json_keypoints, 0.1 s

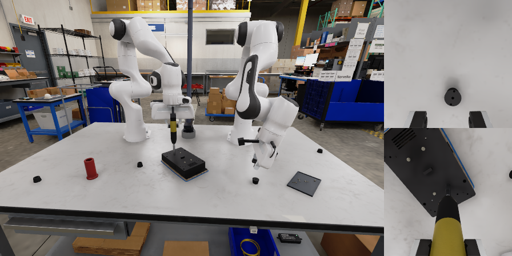R 363 -45 208, 1 0 -100, 17 -98 0, 30. L 511 322 100, -1 -32 -95, -99 13 -3, 40. Camera 1169 94 487, -94 -6 -34, -6 100 1
{"right": {"points": [361.8, -45.5, 328.0, 358.9, -20.6, 208.0, 367.6, -69.9, 208.0]}, "left": {"points": [512.1, 360.0, 214.3, 481.5, 325.8, 99.5, 540.6, 318.2, 101.5]}}

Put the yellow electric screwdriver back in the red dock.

{"right": {"points": [361.0, -47.0, 322.0, 360.8, -36.5, 202.0, 364.2, -56.2, 202.0]}, "left": {"points": [506.2, 344.5, 201.0, 474.6, 335.8, 81.4, 536.4, 325.9, 82.2]}}
